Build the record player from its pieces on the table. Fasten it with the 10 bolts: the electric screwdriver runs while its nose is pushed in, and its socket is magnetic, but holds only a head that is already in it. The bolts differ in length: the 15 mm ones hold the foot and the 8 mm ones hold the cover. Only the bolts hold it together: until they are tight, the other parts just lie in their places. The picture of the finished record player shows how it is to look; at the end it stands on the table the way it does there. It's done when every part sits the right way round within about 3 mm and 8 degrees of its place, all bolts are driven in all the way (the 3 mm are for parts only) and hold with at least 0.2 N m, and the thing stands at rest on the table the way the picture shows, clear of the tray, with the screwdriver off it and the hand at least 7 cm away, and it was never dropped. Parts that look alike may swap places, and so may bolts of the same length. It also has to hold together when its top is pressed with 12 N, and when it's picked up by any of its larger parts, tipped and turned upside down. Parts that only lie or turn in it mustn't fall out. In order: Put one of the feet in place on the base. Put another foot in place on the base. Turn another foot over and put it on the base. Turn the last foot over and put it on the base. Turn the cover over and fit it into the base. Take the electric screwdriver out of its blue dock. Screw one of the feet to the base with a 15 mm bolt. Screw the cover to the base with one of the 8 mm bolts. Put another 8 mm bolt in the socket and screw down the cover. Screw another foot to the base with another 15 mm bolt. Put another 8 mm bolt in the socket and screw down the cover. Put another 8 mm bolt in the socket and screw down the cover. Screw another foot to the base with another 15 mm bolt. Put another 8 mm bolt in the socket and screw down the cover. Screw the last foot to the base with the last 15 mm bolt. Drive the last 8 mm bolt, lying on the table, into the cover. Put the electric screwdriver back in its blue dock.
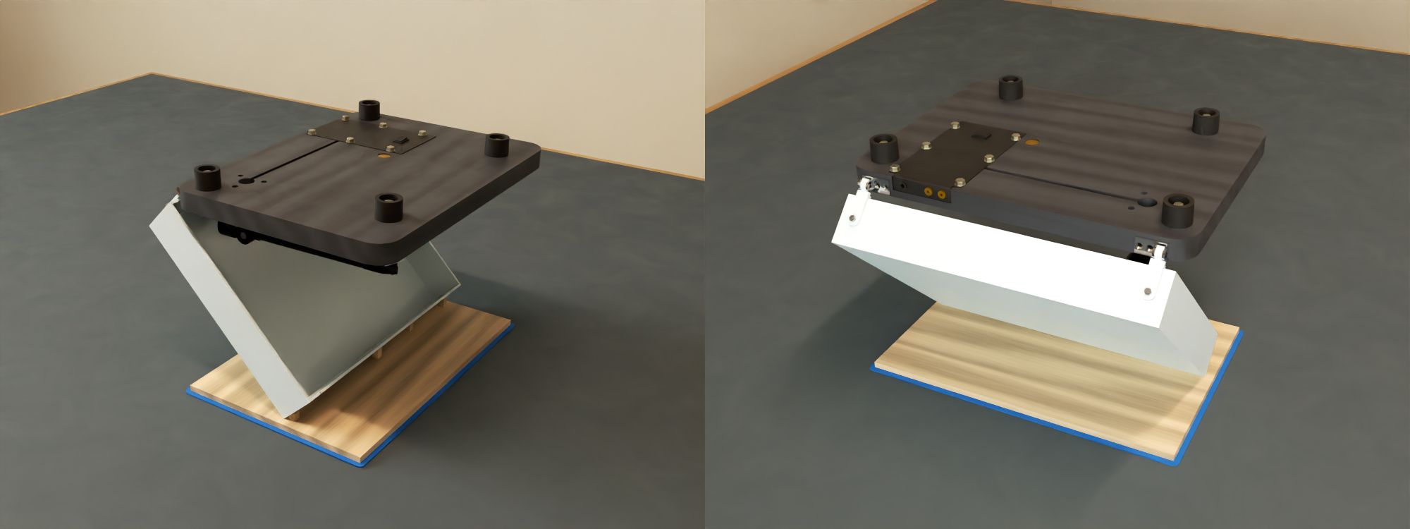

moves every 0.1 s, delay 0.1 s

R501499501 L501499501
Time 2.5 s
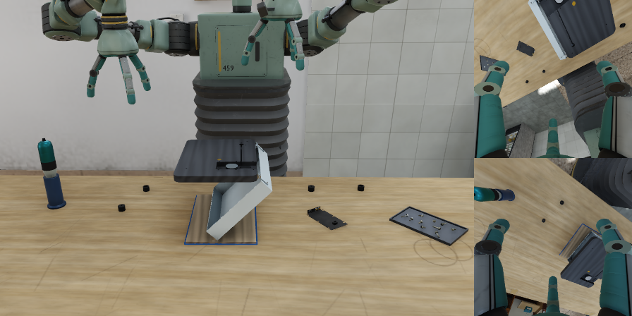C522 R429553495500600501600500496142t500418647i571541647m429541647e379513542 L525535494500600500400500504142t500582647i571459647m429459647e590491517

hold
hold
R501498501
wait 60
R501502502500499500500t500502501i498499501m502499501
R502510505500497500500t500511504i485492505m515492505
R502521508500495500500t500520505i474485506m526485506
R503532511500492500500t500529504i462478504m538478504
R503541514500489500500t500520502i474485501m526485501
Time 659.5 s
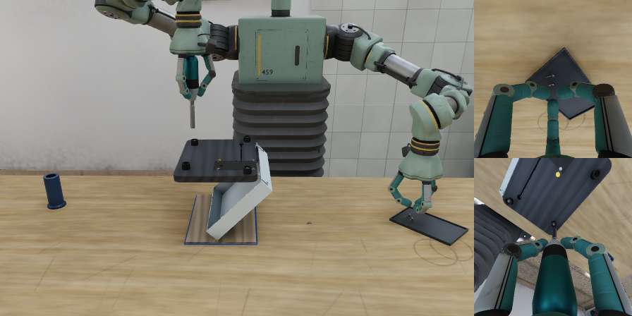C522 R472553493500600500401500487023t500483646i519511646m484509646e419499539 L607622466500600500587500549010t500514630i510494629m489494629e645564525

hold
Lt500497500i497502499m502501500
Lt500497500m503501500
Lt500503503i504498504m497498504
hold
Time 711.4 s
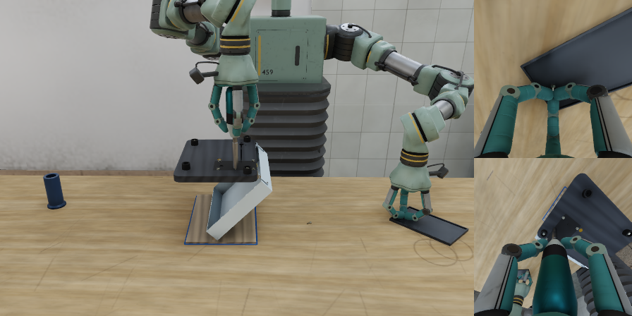C522 R499563451500600499491501600023t500483646i519512646m484509646e459510510 L603629469499600500569501428000t500509631i507496631m493496630e647560525

Rt501526484 L499490501
Rt501526484 L499490501
Rt501526484 L499492501i497502498
Rt501526484 Lt500498499m503501499
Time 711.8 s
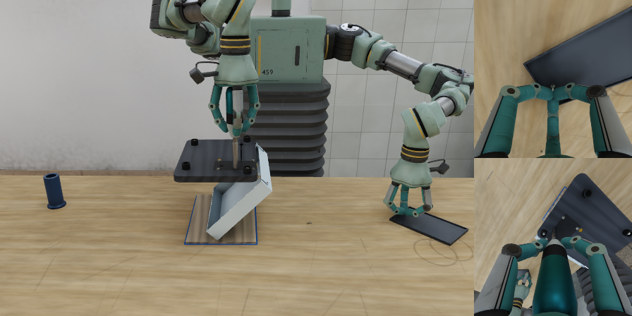C522 R499563451500600499491501600023t500483646i519512646m484509646e459510510 L602626469499600500569501428000t500508631i507496631m493496631e647558524

Rt501526484
Rt501526484
Rt501526484
Rt501526484
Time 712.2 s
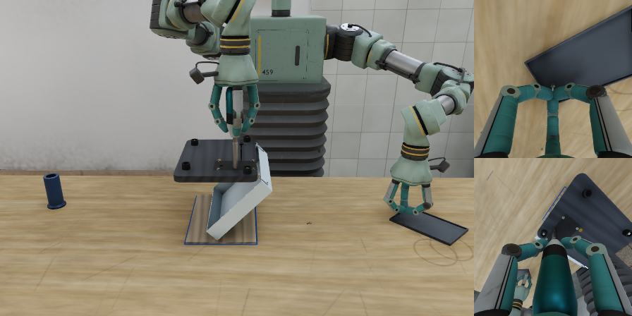C522 R499563451499600498491502600023t500483646i519511646m484509646e459510510 L602625469499600500569501428000t500508632i507496631m494496631e647558524

Rt501526484
Rt502526484
Rt502526484
Rt502526484
Rt502526484
Rt502526484
Rt502526484
Rt502526484
Rt502526484
Rt502526484
Rt502526484
Rt502526484
Rt502526484
Rt502526484
Rt502526484
Rt502526484
Rt502526484
Rt502526484
R499500502t502526484
R500501502t502526484
R500503502t502526484m528483479
R500504502t502526484
R499505501t502526484
R499505501t502526484
Rt502526484
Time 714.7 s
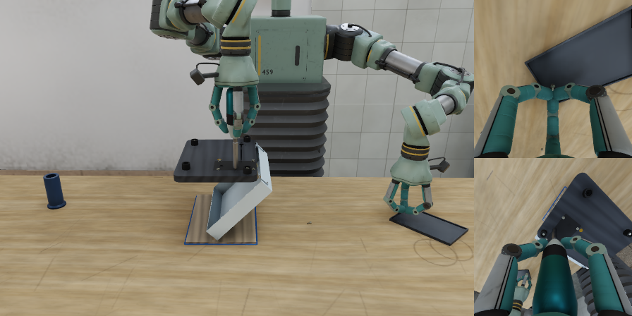C522 R499564451499600498491502600023t500483646i519511646m484509646e459511510 L602625469498600500569501428000t500508632i507496631m494496631e647558524

R498504502t502526484
Rt502526484
Rt502526484
Rt502526484
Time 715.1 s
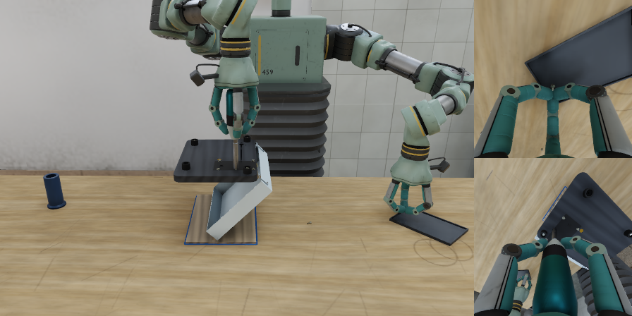C522 R499564451500600498491502600023t500483646i519511646m484509646e459511510 L602625469498600500569501428000t500508632i507496631m494496631e647558524

R499503501t502526484
R499504501t502526484
Rt502526484
R499505502t502526484
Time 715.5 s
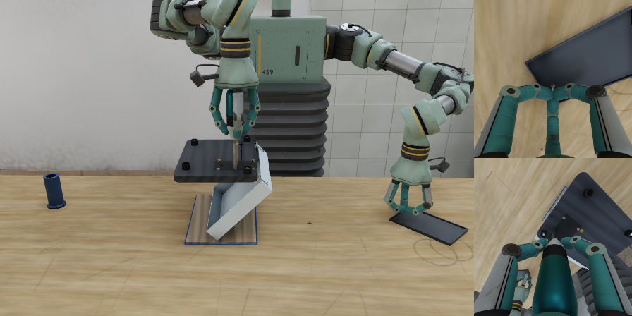C522 R499564451500600498491502600023t500483646i519511646m484509646e459511510 L602625469498600500569501428000t500508632i507496631m494496631e647558524

R499505502t502526484
R499505503t502526484
R498506502t502526484
Rt502526484
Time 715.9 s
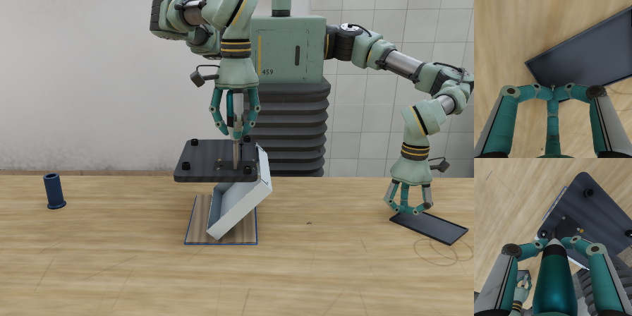C522 R499564451499600498491502600023t500483646i519511646m484509646e459511510 L602625469498600500569501428000t500508632i507496631m494496631e647558524

R498507501t502526484
Rt502526484
R498508501t502526483
Rt502526484i468479474
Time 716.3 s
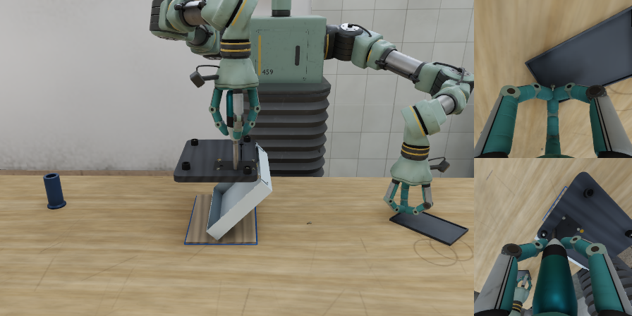C522 R499565451500600498491502600023t500483646i519511646m484509646e459512510 L602625469498600500569501428000t500508632i507496631m494496631e647558524

R499509501t502526484
Rt502526484
R499510501t502526484
Ri469482477m531482476
